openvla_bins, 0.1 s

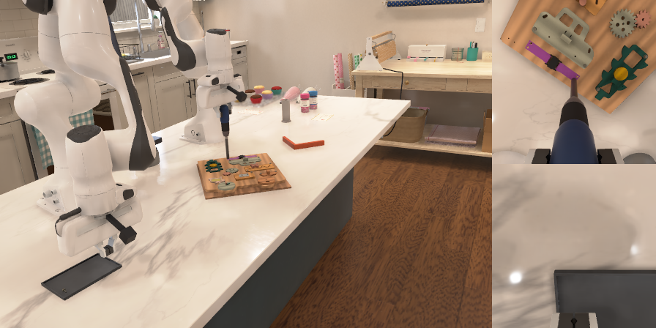R -319 196 1003, 6 94 35, -61 31 -73, 2. L -78 -185 1570, 7 94 35, -68 30 -67, 34. Camera 567, -6 -94 -35

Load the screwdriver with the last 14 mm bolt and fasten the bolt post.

128 128 128 128 128 128 0 128 125 127 128 128 128 78
